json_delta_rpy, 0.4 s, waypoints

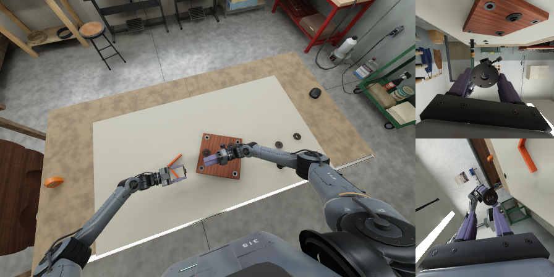R 370 -57 235, 0 100 0, -29 0 -96, 37. L 361 85 219, 0 -97 -23, 98 -5 20, 60. Base. Camera 213 -17 1023, 35 -11 -93, -30 -95 0

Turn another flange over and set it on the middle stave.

{"right": {"position": {"x": 0.2, "y": -0.2, "z": 0.0}, "rotation": {"roll": -0.1, "pitch": 0.1, "yaw": 0.0}}, "left": {"position": {"x": 9.7, "y": -66.4, "z": 13.4}, "rotation": {"roll": -11.1, "pitch": 1.8, "yaw": 0.1}, "grip": 0.59}}
